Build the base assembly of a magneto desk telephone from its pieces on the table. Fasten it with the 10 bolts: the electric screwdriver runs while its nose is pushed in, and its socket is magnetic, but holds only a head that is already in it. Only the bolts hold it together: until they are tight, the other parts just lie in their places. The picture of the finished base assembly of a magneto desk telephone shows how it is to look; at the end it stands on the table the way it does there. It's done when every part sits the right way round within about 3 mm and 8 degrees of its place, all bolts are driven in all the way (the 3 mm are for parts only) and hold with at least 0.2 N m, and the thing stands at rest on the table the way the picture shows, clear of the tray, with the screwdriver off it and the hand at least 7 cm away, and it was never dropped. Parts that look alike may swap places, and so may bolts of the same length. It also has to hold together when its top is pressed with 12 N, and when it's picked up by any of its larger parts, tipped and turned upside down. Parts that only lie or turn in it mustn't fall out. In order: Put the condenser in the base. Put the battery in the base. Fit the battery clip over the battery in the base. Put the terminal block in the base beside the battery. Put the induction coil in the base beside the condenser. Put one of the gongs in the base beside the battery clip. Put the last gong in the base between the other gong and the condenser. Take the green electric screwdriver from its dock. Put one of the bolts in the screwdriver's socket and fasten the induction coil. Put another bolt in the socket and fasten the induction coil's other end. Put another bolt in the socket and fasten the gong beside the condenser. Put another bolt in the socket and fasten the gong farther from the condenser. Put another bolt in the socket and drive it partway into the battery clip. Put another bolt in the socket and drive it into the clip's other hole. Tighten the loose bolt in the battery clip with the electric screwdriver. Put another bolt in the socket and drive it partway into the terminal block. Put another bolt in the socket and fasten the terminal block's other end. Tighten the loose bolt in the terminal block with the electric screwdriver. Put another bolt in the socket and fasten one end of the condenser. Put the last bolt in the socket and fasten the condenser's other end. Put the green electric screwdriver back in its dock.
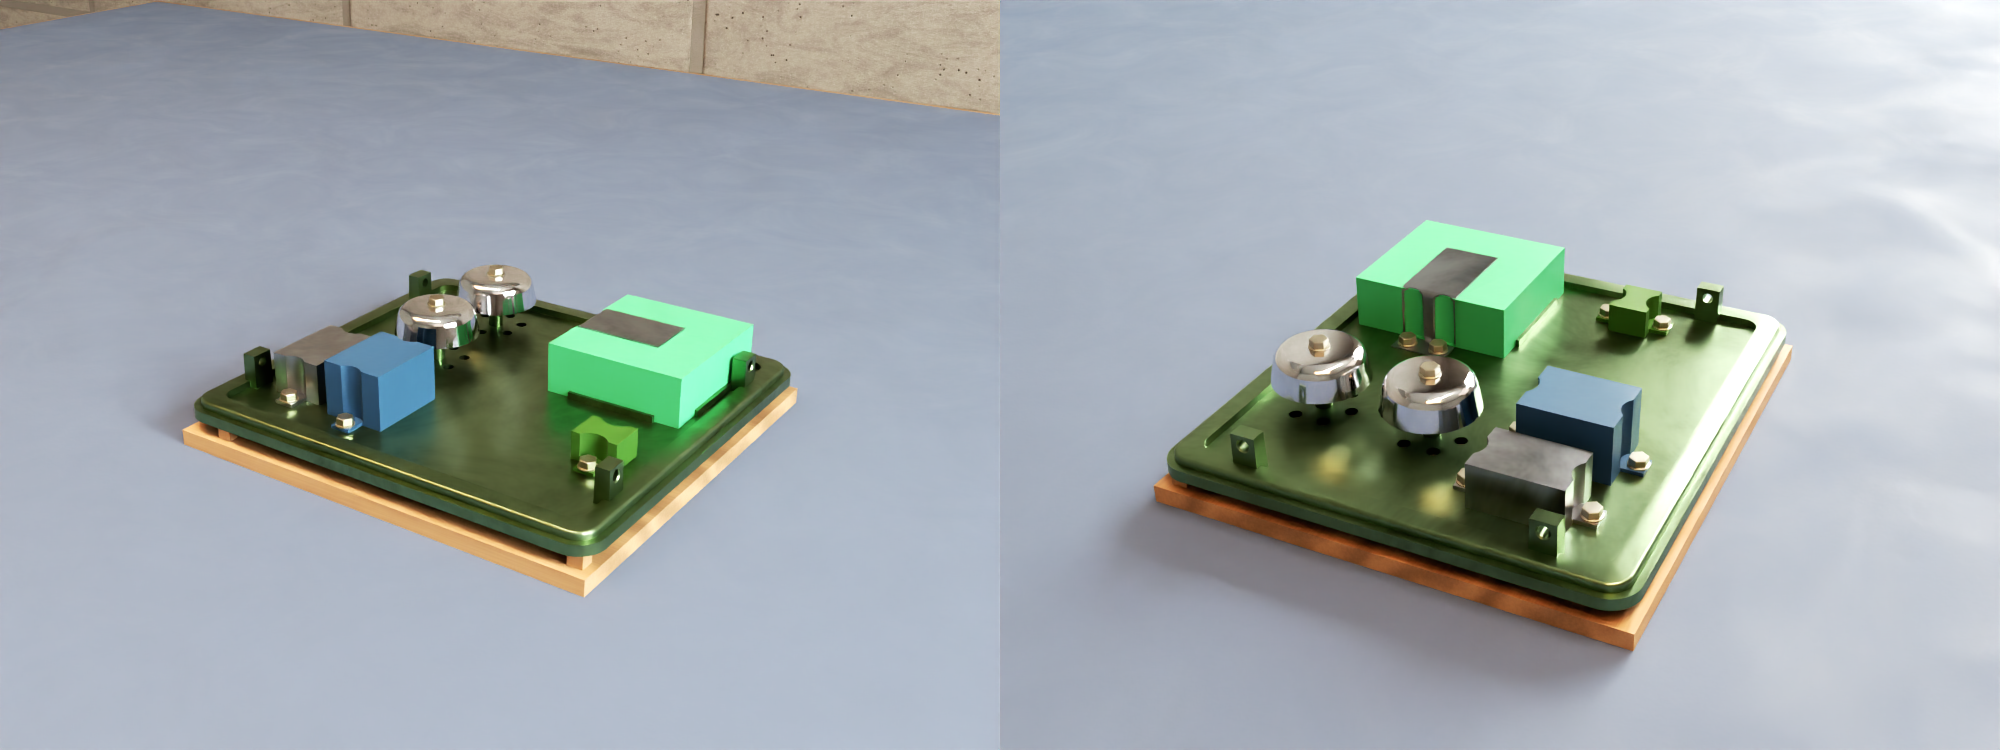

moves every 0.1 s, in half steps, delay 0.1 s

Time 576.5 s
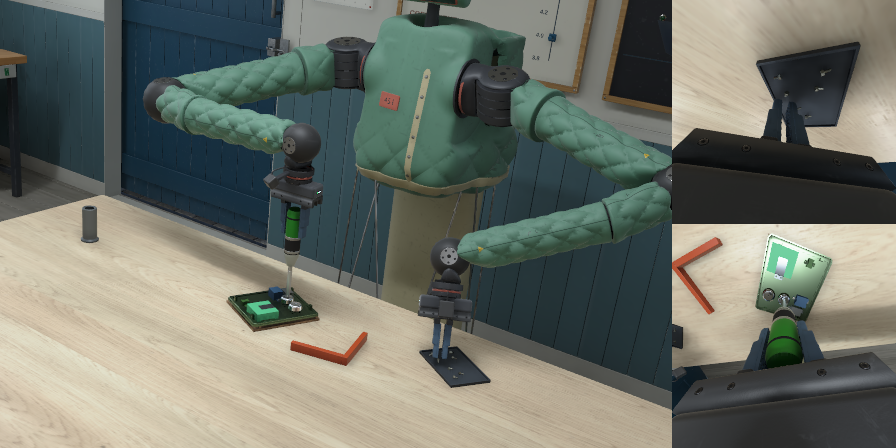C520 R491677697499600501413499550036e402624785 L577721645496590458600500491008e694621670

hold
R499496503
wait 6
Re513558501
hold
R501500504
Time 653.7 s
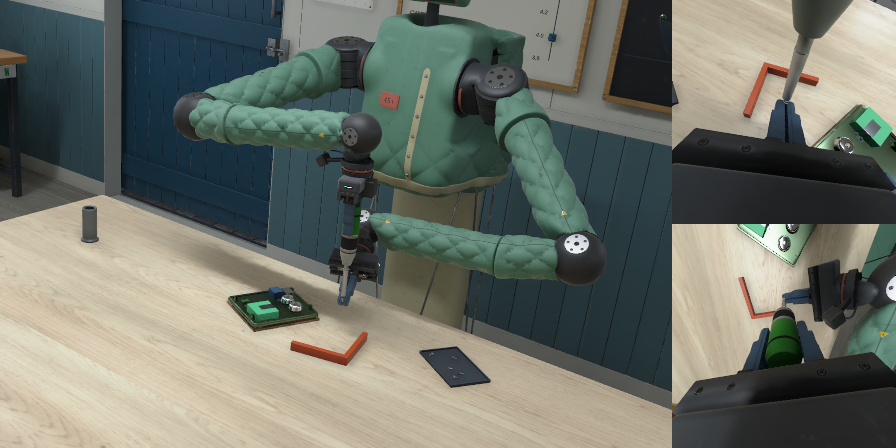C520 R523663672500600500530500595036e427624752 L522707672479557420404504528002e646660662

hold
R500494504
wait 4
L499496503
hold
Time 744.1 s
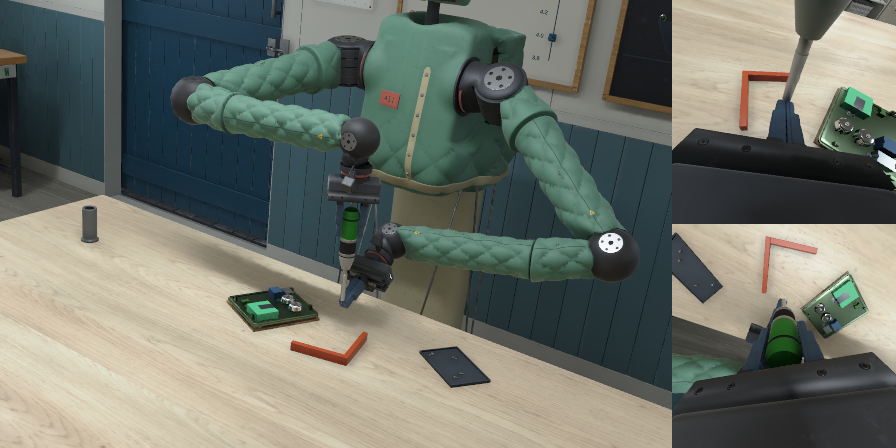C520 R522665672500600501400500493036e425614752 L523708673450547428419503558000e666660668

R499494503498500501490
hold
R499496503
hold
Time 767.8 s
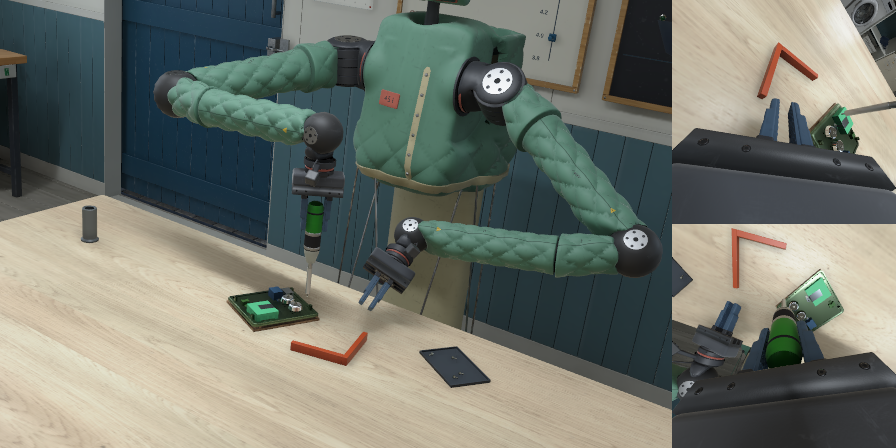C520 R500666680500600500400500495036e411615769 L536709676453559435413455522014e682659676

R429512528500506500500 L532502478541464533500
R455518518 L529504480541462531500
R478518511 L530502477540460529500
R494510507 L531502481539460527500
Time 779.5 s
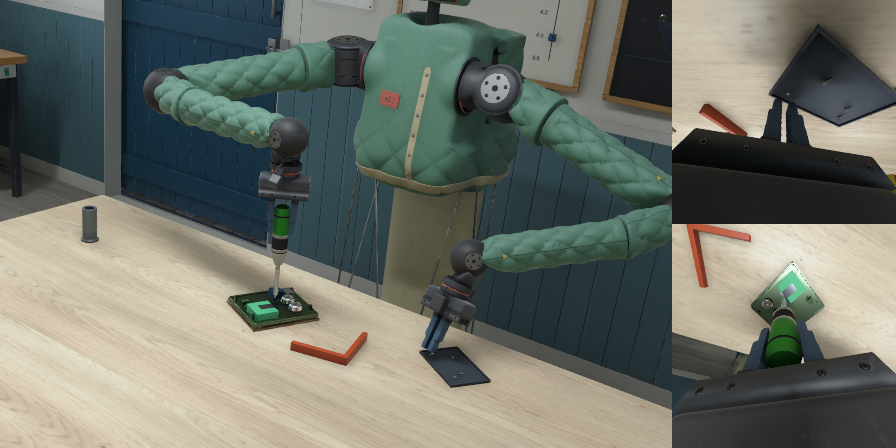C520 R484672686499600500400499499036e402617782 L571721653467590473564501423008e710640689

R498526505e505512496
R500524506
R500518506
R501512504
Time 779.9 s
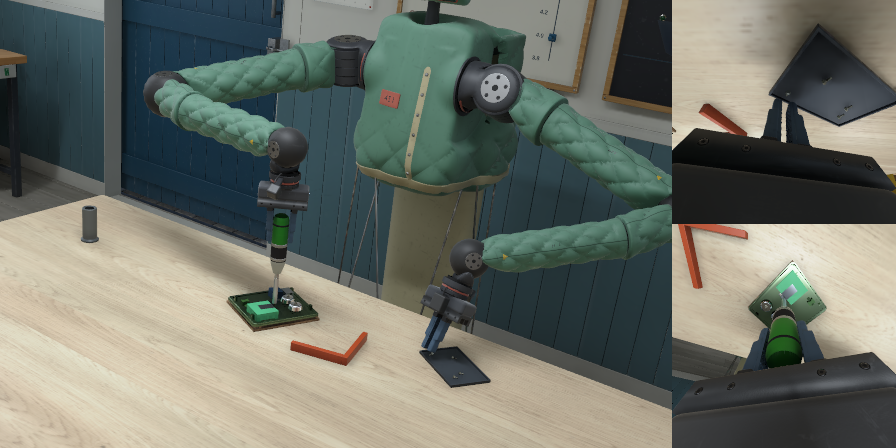C520 R484678687499600500400499499036e402619782 L571721653467590473564501423008e709640689

R498504501
R496500501
hold
hold
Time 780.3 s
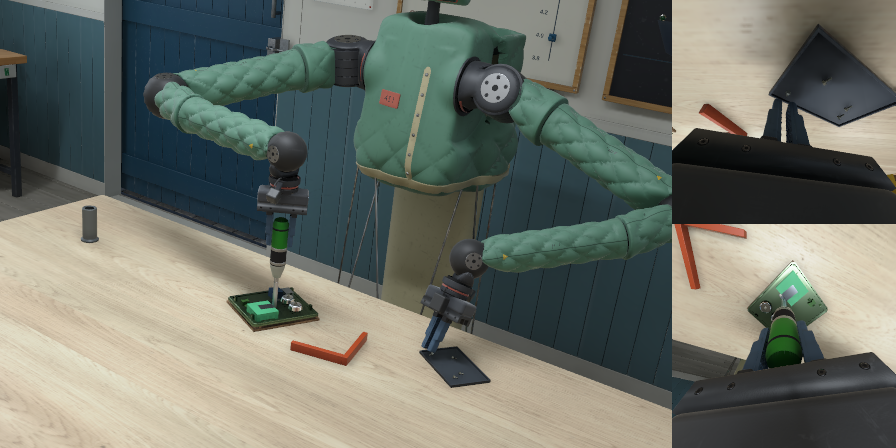C520 R484680687499600500400499499036e402621783 L571721653467590473564501423008e709640689

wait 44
R501494502
hold
hold
hold
hold
hold
hold
R499496503
R499498503
R499500503
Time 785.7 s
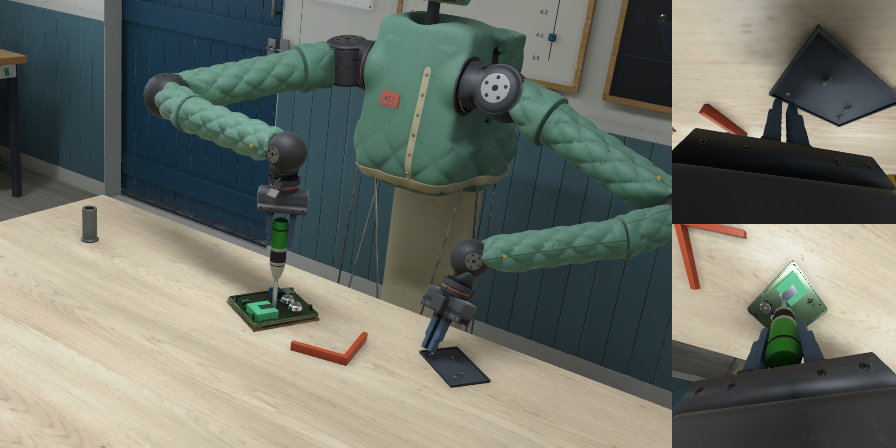C520 R484680687499600500400499499036e402621783 L571721653467590473564501423008e709640689

R499502503
hold
R499500503
hold
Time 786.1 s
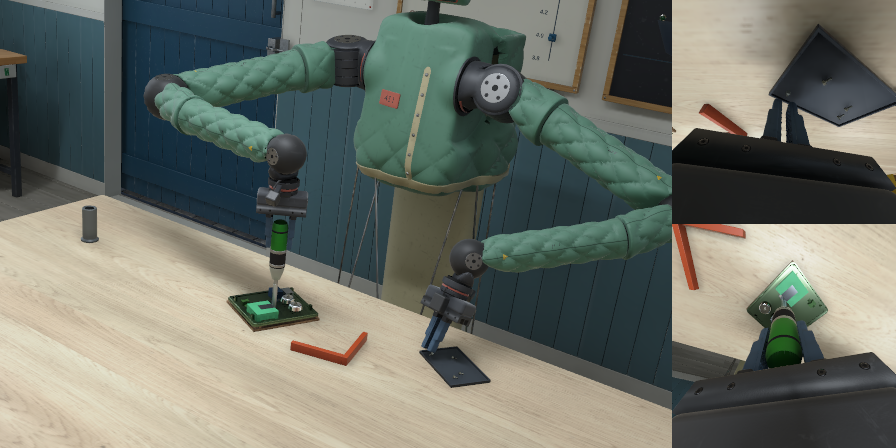C520 R484681686499600500400499499036e402621783 L571721653467590473564501423008e709640689

R500500504
R501498504
R501500504
hold
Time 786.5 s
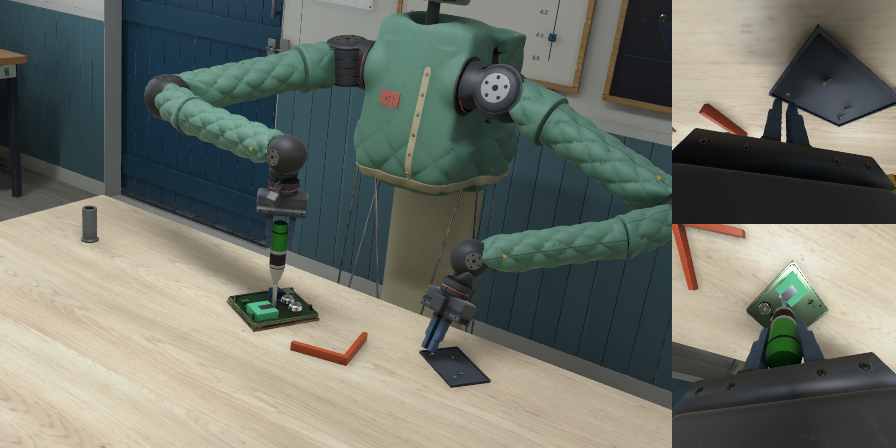C520 R484682687499600500400499499036e402622783 L571721653467590473564501423008e709640689

R499498503
hold
hold
hold
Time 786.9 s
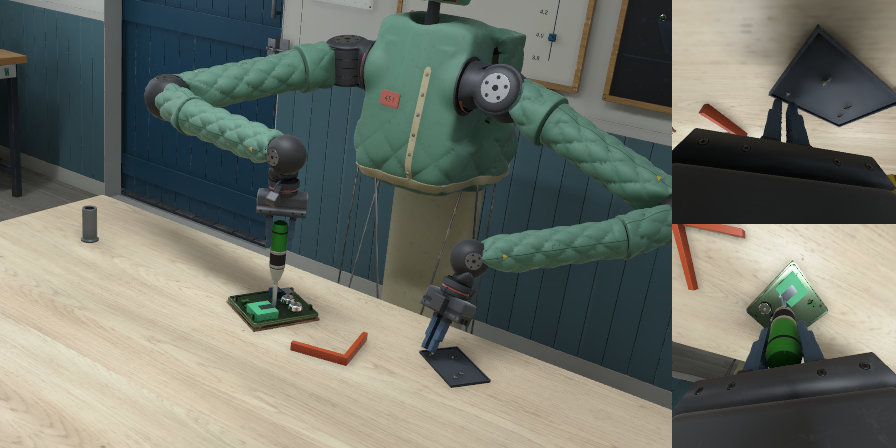C520 R484682687499600500400499499036e402622783 L571721653467590473564501423008e709640689

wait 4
R499496503
hold
hold
hold
Re517572500
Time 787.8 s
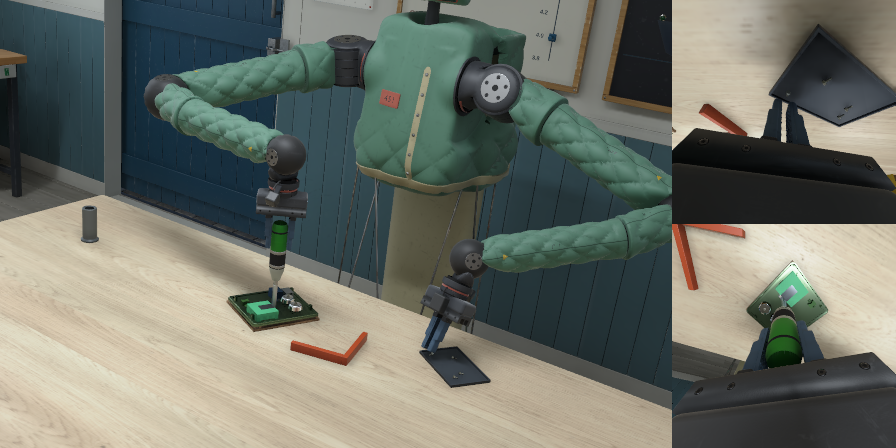C520 R484682687499600500400499499036e402622783 L571721653467590473564501423008e709640689

hold
R501502504
R502494499
hold
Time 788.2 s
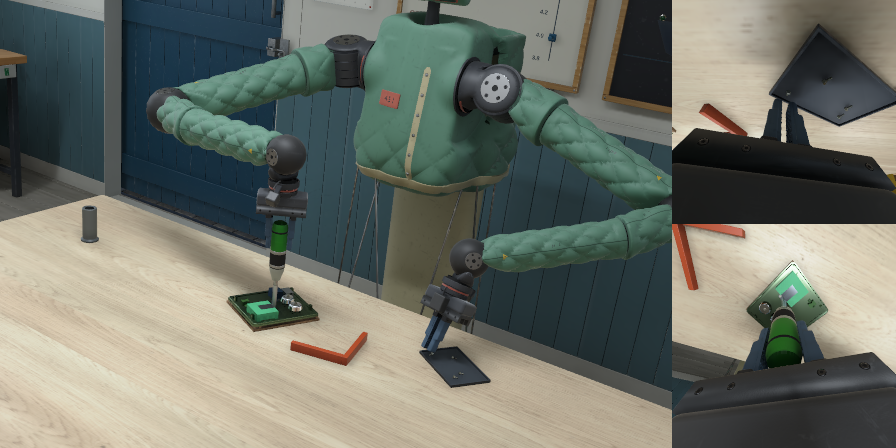C520 R484682687499600500400499499036e404630784 L571721653467590473564501423008e710640689

R501496504
R499496507
R497498508
R494496507
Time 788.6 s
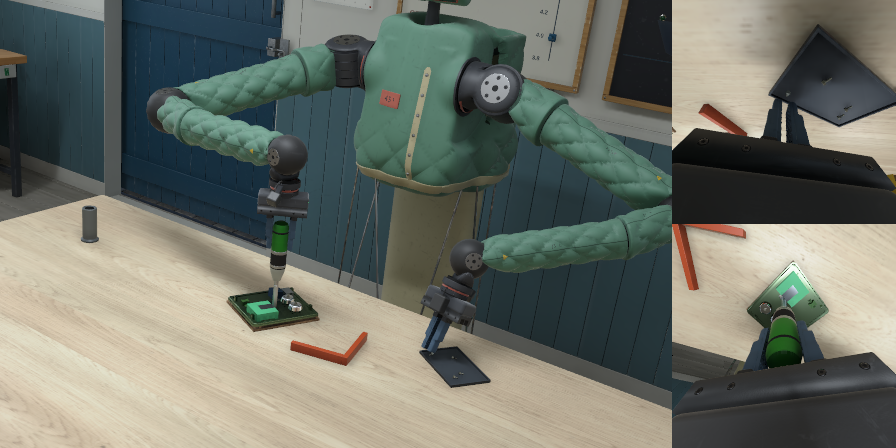C520 R484682687499600500400499499036e404630784 L571721653467590473564501423008e709640689

R494498502
R496498500
R497498499
R500496500
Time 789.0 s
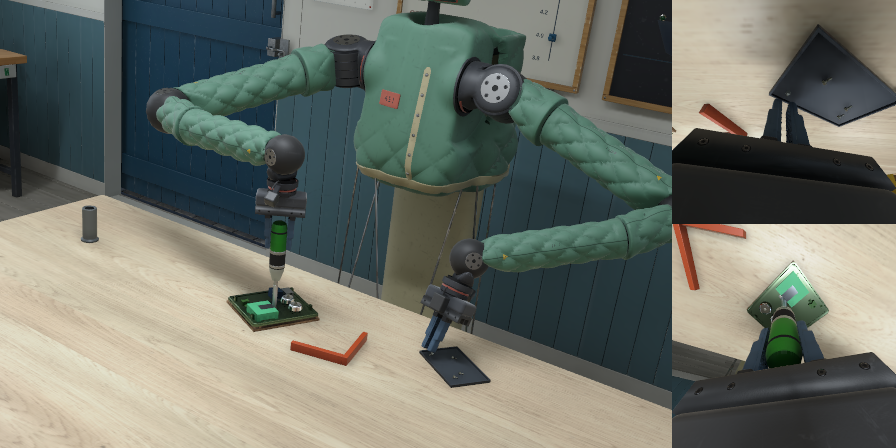C520 R483682686501600500400501499036e404631785 L571721653467590473564501423008e710640689

R502498499
R503498501
R503498503
R500496504
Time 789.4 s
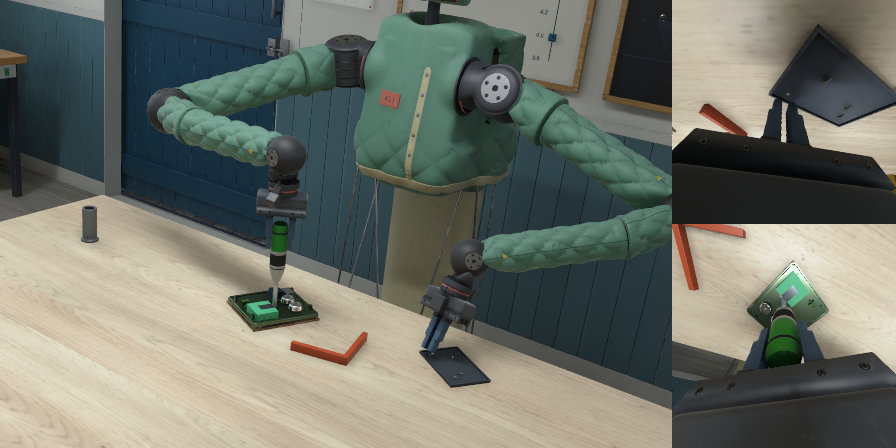C520 R484682686499600501400500499036e404631783 L571721653467590473564501423008e709640689

R498496505
hold
hold
hold
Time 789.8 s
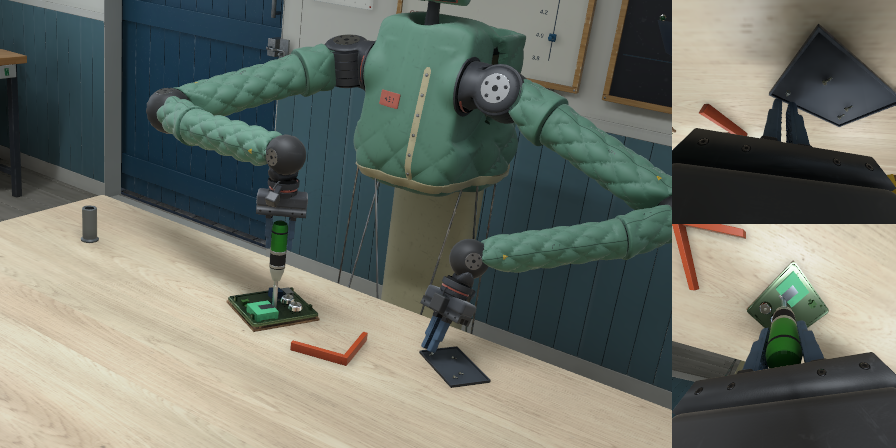C520 R484682686500600500400500499036e404631784 L571721653467590473564501423008e709640689

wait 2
Re514540497
R499498503
R499504503
R499508503
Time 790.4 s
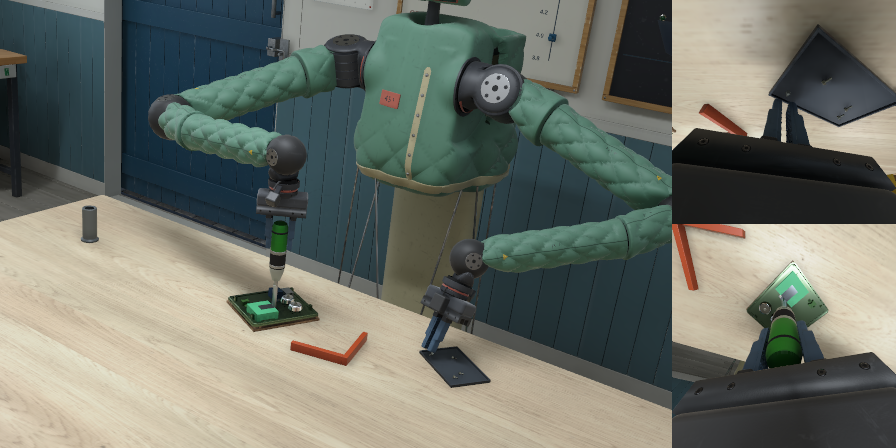C520 R484682686499600500400499499036e405635784 L571721653467591473564501423008e710640689

hold
R500506504
R499508503
hold
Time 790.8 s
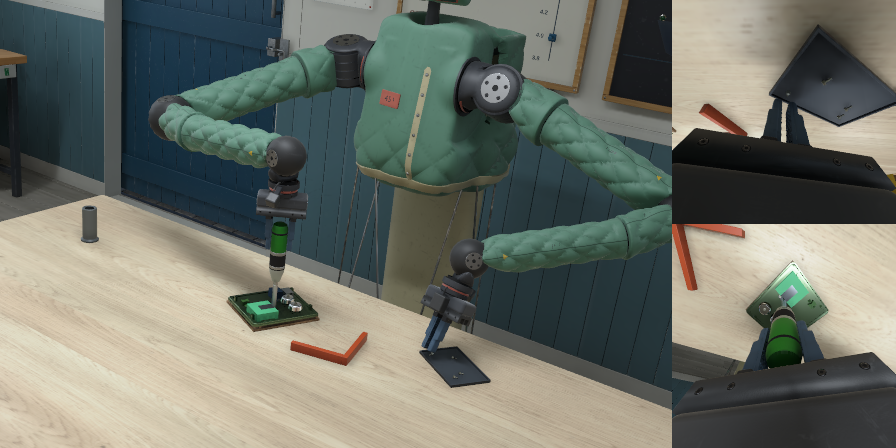C520 R484683686499600500400499499036e405636784 L571721653467590473564501423008e709640689

R499508503
R500508504
R500510504
hold
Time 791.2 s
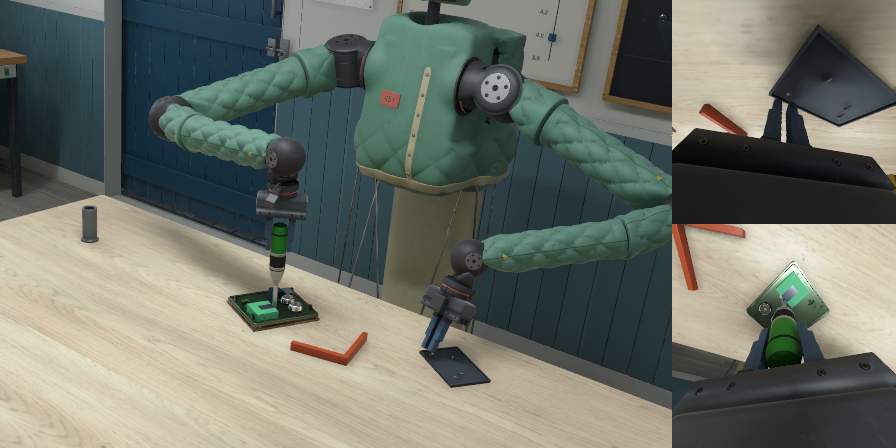C520 R484683686500600500400500499036e405636784 L571721653467590473564501423008e709640689

hold
hold
hold
hold
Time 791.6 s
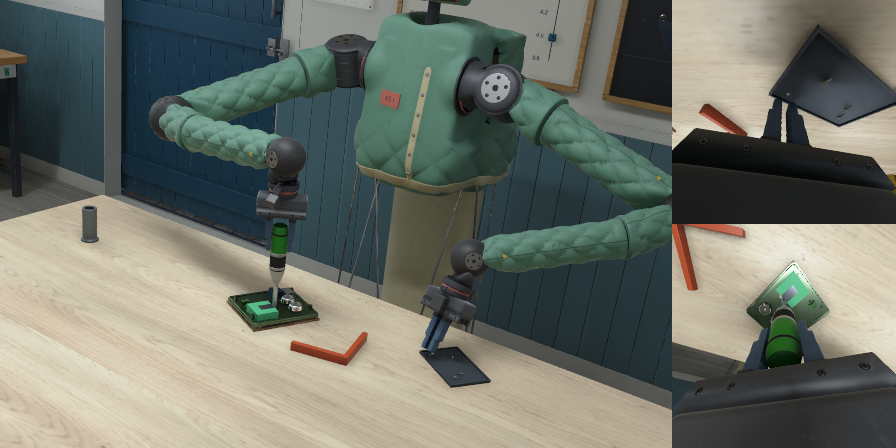C520 R484683686500600500400500499036e405636784 L571721653467590473564501423008e709640689

R499510503
hold
hold
R498510505
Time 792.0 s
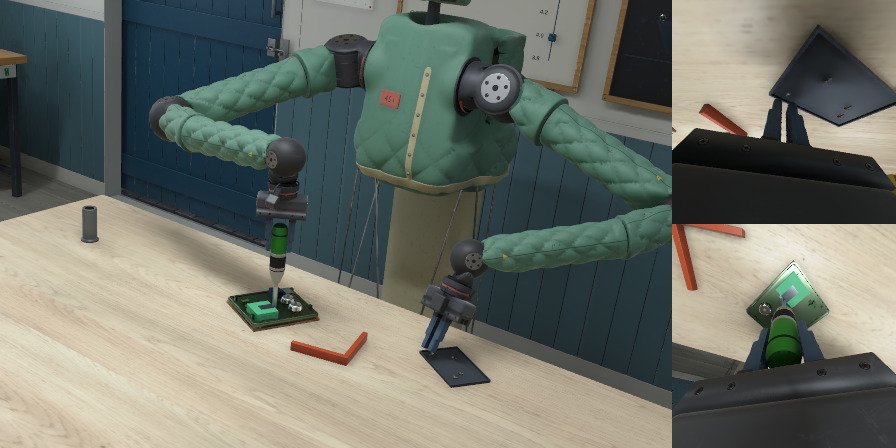C520 R484683686500600501400500499036e405636784 L571721653467590473564501423008e709640689

hold
hold
hold
hold
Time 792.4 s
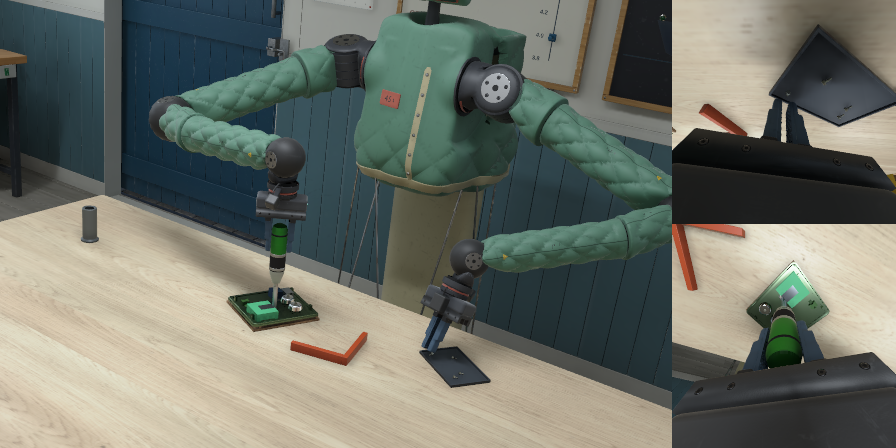C520 R484683686500600500400500499036e405636785 L571721653467590473564501423008e709640689

hold
R500510504
hold
hold
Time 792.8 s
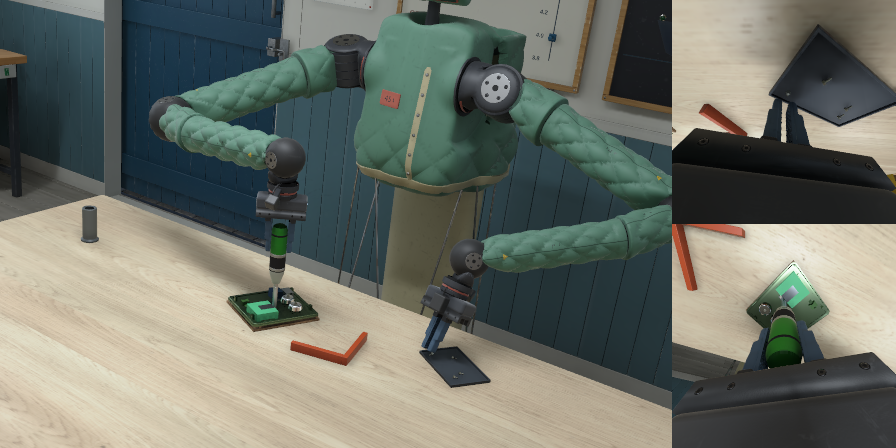C520 R484684686500600500400500499036e405636785 L571721653467590473564501423008e709640689

hold
R499510503
hold
hold
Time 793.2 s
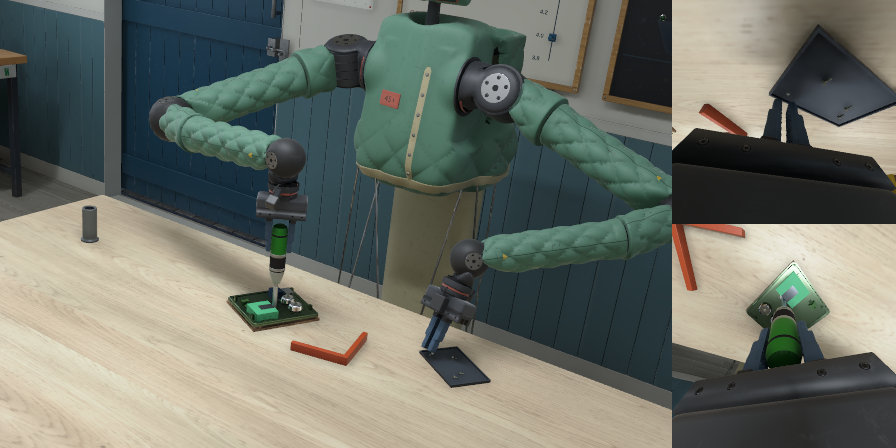C520 R484684686500600500400500499036e405636785 L571721653467590473564501423008e709640689

hold
hold
Re515544500
R498506505
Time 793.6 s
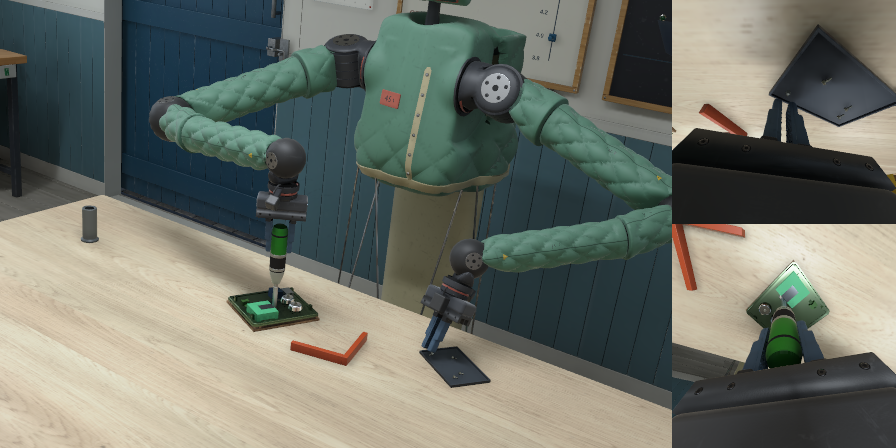C520 R484684686500600500400500499036e405636784 L571721653467590473564501423008e709640689

R497488503
R499466503
R501466502
hold
